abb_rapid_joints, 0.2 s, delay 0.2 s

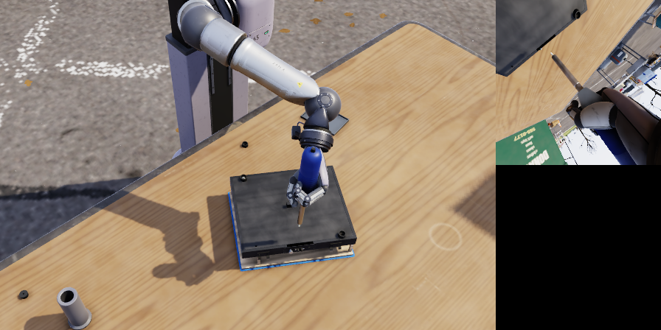R joints 132 33 33 74 -111 -68 -5, 623 -385 1001, -5 -95 -30, 90 9 -43, 0, tips 30 51 88, 17 31 68, 5 31 67, -8 27 63. Torso joints 646. Base. Camera 992 -824 1788, -48 43 -77, 66 75 1
MoveAbsJ [131.9,32.7,33.2,74.4,-111.0,-67.8,-5.5], vmax, fine, tool0;
g_MoveTo 0.0;
Set_thumb [30.4,50.5,88.1];
Set_index [16.6,31.2,67.9];
Set_middle [4.6,30.9,67.1];
Set_ring [-8.0,26.9,62.8];
Set_torso [646.1];
Set_base [0.0,0.0,0.0];

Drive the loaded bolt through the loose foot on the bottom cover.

MoveAbsJ [120.1,17.9,39.4,55.9,-104.3,-69.9,-8.3], vmax, fine, tool0;
Set_thumb [28.4,63.6,80.0];
Set_index [16.5,38.2,42.9];
Set_middle [5.4,35.5,41.8];
Set_ring [-8.6,34.1,37.9];
Set_base [0.1,0.2,0.0];
